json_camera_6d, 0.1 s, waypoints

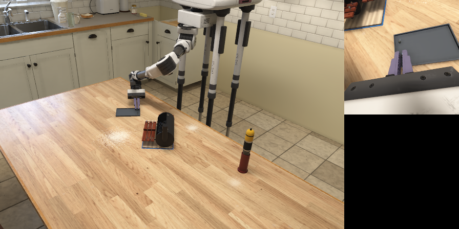R -220 -42 1810, 9 92 -37, -99 4 -14, 6. Base. Camera 891, 4 -87 -50
{"arm": {"position": [-0.220, -0.042, 1.810], "rotation": [0.118, -0.380, -0.918, -0.989, 0.042, -0.145], "gripper": 0.006}, "base": [0.000, 0.000, 0.000]}

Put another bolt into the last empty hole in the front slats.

{"arm": {"position": [-0.217, -0.056, 1.801], "rotation": [0.118, -0.376, -0.919, -0.989, 0.043, -0.145], "gripper": 0.004}, "base": [0.000, 0.000, 0.000]}
